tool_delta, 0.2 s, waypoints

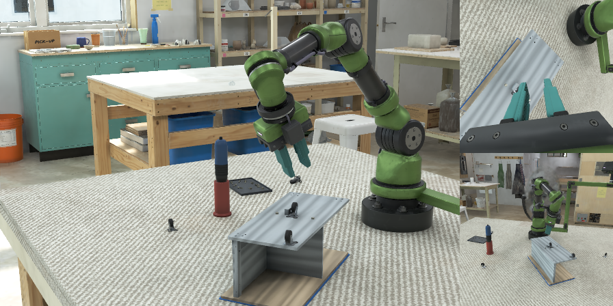R 124 319 1241, 30 88 37, 84 -43 34, 28. Camera 540, 0 23 97, 100 2 0

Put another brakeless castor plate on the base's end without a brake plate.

R542523526482494528500
